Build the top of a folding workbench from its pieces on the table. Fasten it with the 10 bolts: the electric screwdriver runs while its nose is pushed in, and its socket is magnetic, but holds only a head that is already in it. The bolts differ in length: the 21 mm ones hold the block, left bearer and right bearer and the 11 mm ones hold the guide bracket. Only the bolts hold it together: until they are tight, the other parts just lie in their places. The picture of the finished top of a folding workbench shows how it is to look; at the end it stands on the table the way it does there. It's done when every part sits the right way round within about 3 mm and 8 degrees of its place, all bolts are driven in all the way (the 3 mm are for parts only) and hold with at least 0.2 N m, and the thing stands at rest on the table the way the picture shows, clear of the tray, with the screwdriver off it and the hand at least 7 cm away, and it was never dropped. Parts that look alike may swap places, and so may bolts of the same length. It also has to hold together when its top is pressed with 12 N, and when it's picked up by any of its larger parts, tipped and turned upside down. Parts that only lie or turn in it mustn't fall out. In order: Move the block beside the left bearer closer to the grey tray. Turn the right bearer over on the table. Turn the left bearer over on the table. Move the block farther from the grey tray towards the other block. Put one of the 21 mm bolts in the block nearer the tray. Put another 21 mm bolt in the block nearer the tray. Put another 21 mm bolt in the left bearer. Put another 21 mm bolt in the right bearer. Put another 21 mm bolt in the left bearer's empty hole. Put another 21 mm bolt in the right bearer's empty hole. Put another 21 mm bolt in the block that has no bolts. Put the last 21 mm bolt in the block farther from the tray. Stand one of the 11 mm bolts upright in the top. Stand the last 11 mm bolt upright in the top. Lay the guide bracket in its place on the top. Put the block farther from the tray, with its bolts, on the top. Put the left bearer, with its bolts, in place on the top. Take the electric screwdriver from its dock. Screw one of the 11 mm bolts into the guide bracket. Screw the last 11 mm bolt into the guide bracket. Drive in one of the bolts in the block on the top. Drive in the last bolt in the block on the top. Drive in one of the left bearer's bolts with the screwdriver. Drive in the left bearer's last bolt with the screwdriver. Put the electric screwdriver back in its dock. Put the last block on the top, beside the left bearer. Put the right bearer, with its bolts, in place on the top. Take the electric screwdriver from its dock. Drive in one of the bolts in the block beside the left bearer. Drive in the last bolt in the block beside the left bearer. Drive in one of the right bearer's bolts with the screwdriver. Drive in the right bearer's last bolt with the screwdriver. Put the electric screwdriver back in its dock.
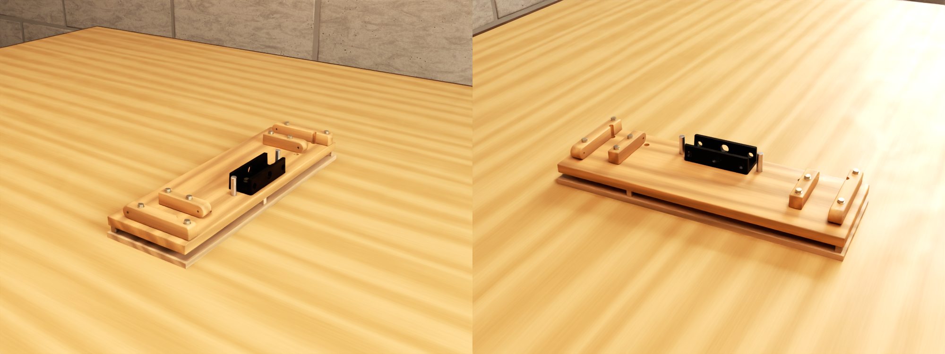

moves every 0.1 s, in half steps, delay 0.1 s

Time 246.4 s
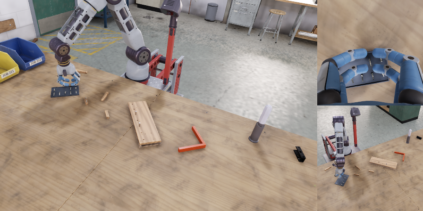C536 R387688540502598521599495515009t518487630i518512630m482513630r482488630e442567574

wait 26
R500502503
R500506503500498500500
R500512503
R500518503500496500500
R500518503
R498514501
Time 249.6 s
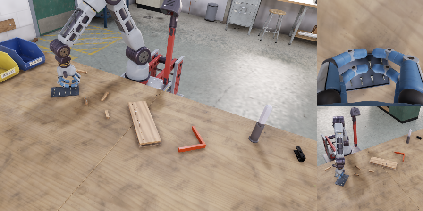C536 R387691541501598521598495517009t518487630i518512630m482513630r482488630e441567573

R498508501
hold
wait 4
R500500497
R502504499e504508502
R502510499
